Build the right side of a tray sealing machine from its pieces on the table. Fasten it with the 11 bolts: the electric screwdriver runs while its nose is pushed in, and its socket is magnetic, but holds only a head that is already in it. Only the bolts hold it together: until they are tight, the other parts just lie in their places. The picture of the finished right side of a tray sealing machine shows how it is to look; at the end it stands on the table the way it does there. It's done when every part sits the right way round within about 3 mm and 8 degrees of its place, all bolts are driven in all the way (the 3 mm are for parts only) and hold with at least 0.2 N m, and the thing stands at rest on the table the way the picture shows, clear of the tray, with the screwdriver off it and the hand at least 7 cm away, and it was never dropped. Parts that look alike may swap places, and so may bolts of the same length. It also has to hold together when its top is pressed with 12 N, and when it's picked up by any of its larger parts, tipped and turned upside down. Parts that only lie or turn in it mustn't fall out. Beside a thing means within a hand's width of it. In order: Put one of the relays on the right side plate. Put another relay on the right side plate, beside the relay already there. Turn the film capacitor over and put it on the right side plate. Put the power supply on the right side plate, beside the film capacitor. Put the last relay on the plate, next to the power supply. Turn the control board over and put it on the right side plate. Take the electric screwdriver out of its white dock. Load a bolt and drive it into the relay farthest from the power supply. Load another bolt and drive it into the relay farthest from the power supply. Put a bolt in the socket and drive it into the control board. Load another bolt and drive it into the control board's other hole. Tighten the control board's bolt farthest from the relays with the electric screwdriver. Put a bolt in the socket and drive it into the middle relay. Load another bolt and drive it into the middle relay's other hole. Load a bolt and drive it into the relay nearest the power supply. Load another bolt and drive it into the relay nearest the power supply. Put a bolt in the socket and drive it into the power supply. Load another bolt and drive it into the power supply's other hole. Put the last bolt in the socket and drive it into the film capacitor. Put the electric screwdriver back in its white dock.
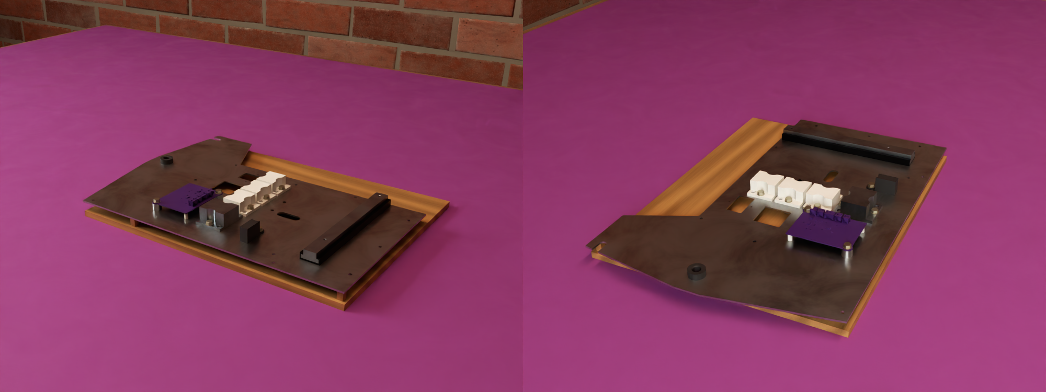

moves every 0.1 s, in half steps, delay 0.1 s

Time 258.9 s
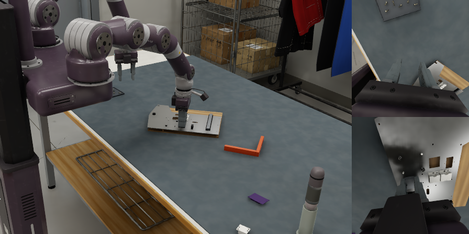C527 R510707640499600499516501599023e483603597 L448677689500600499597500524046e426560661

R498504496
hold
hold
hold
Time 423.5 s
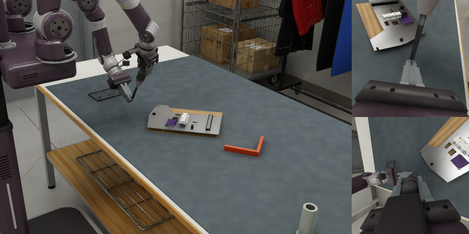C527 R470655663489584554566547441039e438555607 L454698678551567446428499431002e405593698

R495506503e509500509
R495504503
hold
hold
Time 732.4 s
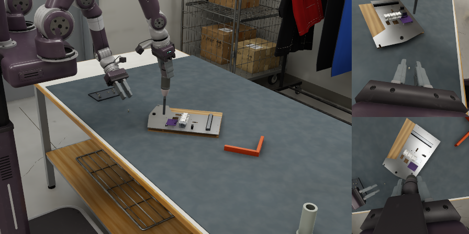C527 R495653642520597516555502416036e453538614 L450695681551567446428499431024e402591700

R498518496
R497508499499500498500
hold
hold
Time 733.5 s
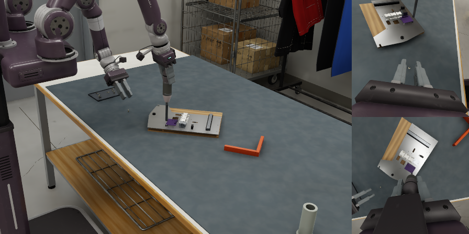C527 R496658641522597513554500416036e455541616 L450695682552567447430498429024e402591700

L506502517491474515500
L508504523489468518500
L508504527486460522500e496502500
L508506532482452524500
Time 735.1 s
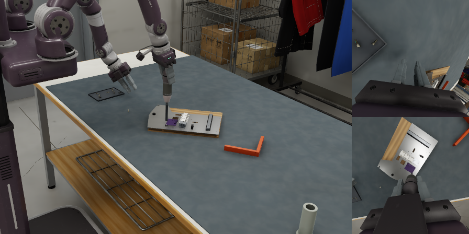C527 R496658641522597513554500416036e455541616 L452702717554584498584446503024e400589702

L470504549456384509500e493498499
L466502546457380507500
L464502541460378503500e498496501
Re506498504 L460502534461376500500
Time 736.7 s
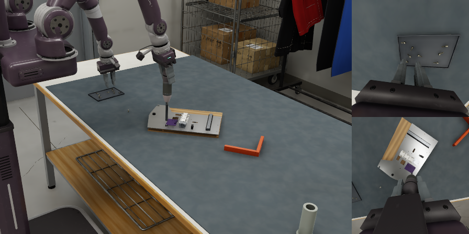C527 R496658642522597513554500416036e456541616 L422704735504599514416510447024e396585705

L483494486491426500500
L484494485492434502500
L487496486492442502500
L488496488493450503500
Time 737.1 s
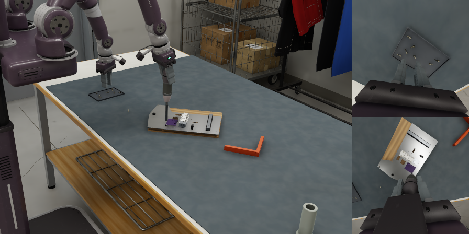C527 R496658641522597513554500416036e456541616 L419703732498600506459505409024e395585705

L491496489495458503500
L493496490496466502500
L494496492496474502500
L496496495498484501500
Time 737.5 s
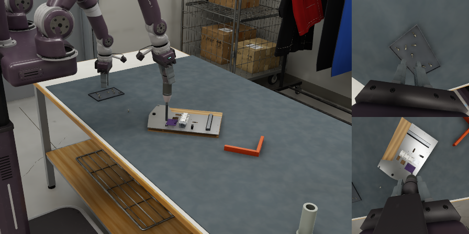C527 R496658642522597513554500416036e456541616 L417702730495600501491500400024e395584705

L497498497500492500500
hold
hold
L499498498
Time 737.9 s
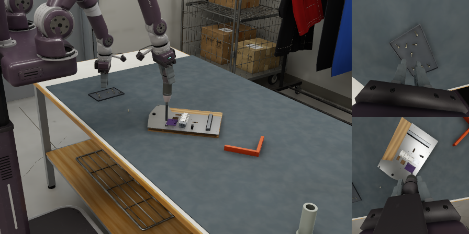C527 R496658642522597513554500416036e456541616 L417702729494600500499500400024e395584705

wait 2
L499502498
L498510496
L499516498
L498514501
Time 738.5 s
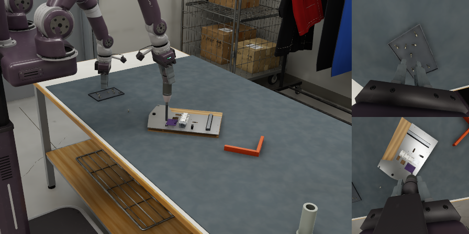C527 R496658641522597513554500416036e456541616 L417704729494600500499500400024e395585705

L498508501
L500502500
hold
hold
hold
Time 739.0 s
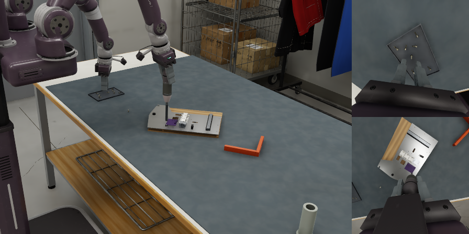C527 R496658642522597513554500416036e456541616 L417706729494600500499500400024e395588705

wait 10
R497498499
R497504497
R497508497
R497504497
R497500497
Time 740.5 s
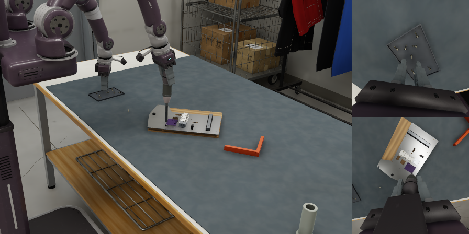C527 R496660641522597513554500416036e456542617 L417706729494600500499500400024e395588705

R497498497
R497498497
R497498499
hold
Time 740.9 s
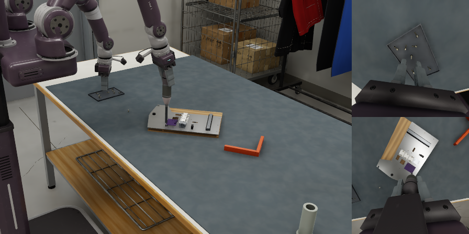C527 R495660641522597513554500416036e456542617 L417706729494600500499500400024e395588705

hold
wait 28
R497498499
R497500499
R499502498
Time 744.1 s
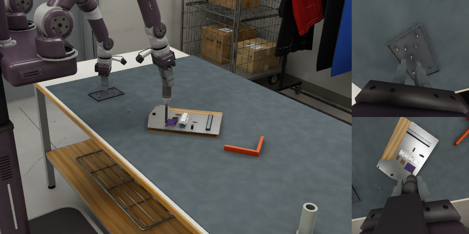C527 R495661641522597513554500416036e456543617 L417706729494600500499500400024e395588705

R499502498
R497502499
R497500499
R498500501
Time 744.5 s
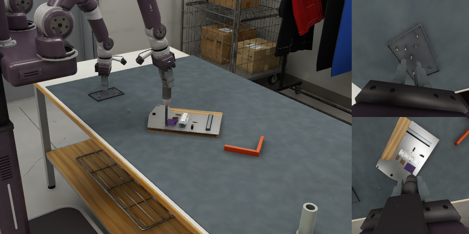C527 R495662641522597513554500416036e457544617 L417706729494600500499500400024e395588705

R500500500
R500500500
R499500498
hold
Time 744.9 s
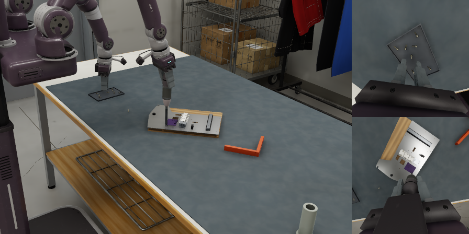C527 R495663642522597513554500416036e457544618 L417706729494600500499500400024e395588705

R500502496
hold
R498500496
hold
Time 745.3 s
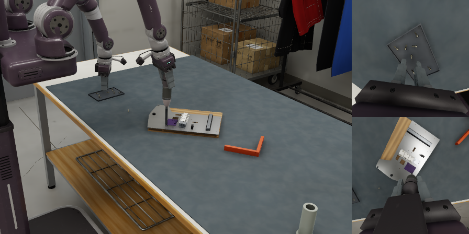C527 R495663641522597513554500416036e457544618 L417706729494600500499500400024e395588705

R497500495
hold
R497500497
hold
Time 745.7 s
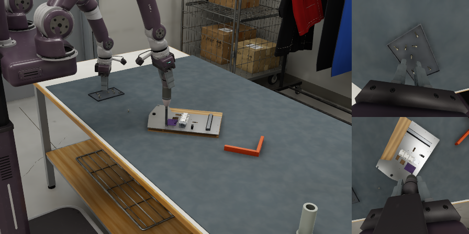C527 R495663641522597514554500416036e457544617 L417706729494600500499500400024e395588705

R499500498
hold
hold
hold
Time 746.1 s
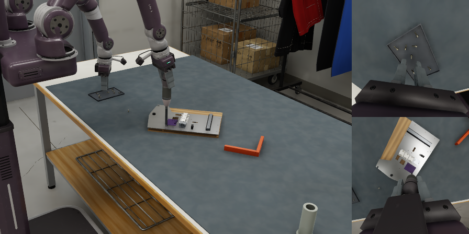C527 R495663641522597513554500416036e457544617 L417706729494600500499500400024e395588705

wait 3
L499500498500498500486
L501504497500494500500
L501508497500490500500
L501508497500486500500
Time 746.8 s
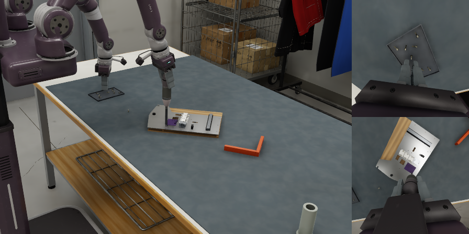C527 R495663641522597514554500416036e457544617 L417707729494600500501500400010e395588705

L501508497500486500500
L501510497500488500500
L501510497500492500500
L499508498500496500503
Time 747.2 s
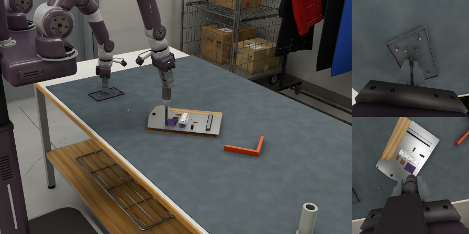C527 R495663641522597514554500416036e457544617 L418709729494600499511499401010e396591705

L497506499502498499503
L498506501
L499504498500500500496
R499496498 L499498498
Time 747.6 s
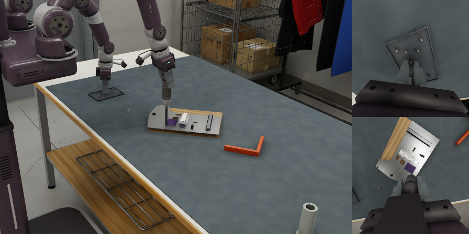C527 R495663641522597514554500416036e457544617 L417711728494600499513500401013e396593705

hold
hold
hold
hold
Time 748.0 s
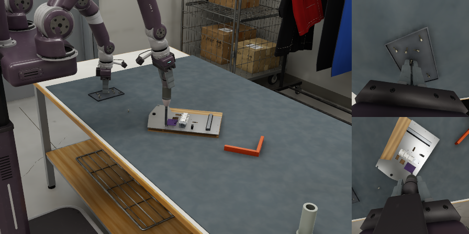C527 R495663641521597513554500416036e457544617 L418711728494600499513500401008e396593705

hold
L500498500500500500492
hold
hold
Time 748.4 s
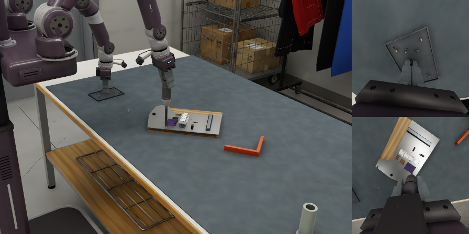C527 R495663641521597513554500416036e457544617 L418711728494600499513500401002e396593705

hold
hold
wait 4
R497496499501500497500
hold
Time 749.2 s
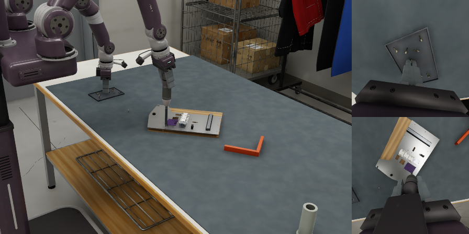C527 R495663641522597513554500416036e457544617 L418711729494600499513500401002e396593705

R497496499500500500500
hold
hold
hold
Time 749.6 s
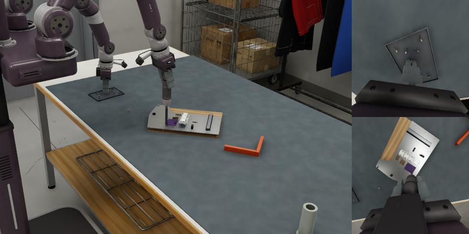C527 R495663641522597513554499416036e457544617 L418711728494600499513500401002e396593705

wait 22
R499490498
R499478498
R499466498
R500458500
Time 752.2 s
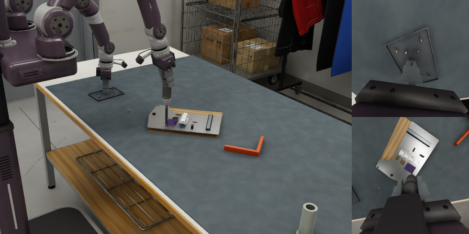C527 R496660641522597513554499416036e456541616 L418711729494600499513500401002e396593705

R497462499
R500468500
R500478500
hold
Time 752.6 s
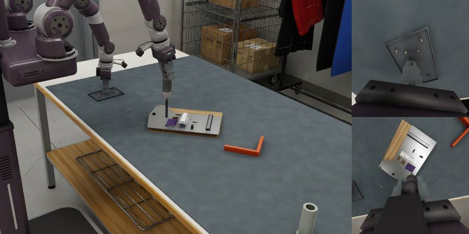C527 R496653641522597513554499416036e453537615 L418711728494600499513500401002e396593705

hold
hold
hold
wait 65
L497490499
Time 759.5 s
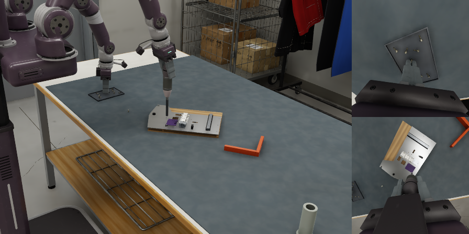C527 R496653642522597513554499416036e453537615 L418711729494600499513500401002e396593705

L497474499
L497454499
L497438497499502498500
L510442482495510494500
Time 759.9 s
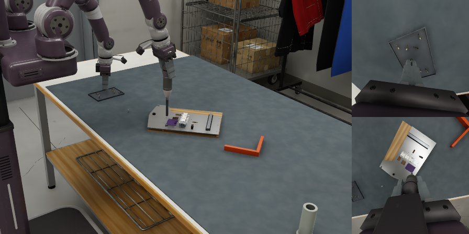C527 R496653642522597513554499416036e453537615 L418704728494600499513500401002e396587705

L529460458484522485500
R494494501503498503500 L542478439478532475500
R485492507508494507500 L548490432474538468500
R478488514512490512500e500496491 L551494428475540465500
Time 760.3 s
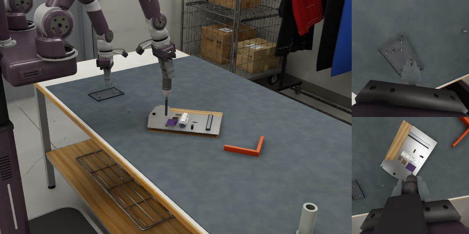C527 R495652642520597515555502416036e453537615 L424697719506599488494488401002e395579703

R470482525518486516500 L551494424478540462500
R463480530524484518500 L553494423481538458500
R461478531525482517500 L552494426483536457500e482540475
R462480528527482516500e499508483 L551494428484536457500
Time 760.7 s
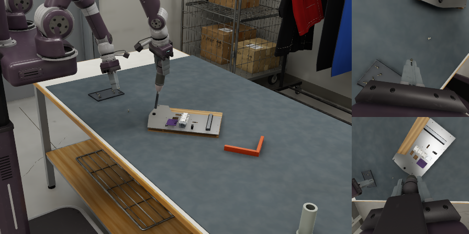C527 R488649647506595530561520424036e452537611 L436696703526591469461480410002e393583699

R462480528527482516500 L551492428485536454500
R464482532525484515500 L551490433487532453500
R460494534521488512500 L546494437490528454500
R463502535515492509500 L540498444491522462500
